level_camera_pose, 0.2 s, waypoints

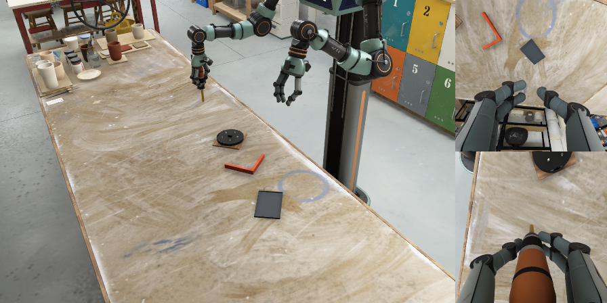R -180 895 1897, 0 100 0, -62 0 -78, 22, tips 0 -20 146, 12 19 146, -12 19 147. L 155 702 1315, -27 93 -25, 61 -4 -79, 17, tips 0 18 146, 12 -16 146, -12 -16 146. Base. Camera 1108, -3 57 82, 100 6 0
R455724724500600500438500422022t500500500i500500500m500500500 L539676579473593475561496421017t500500500i500500500m500500500 B500500500

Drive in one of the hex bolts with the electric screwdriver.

R455723725500600500438500422007t500527487i500481493m500478491 L539676579473593475561496421018i500501500 B493611500
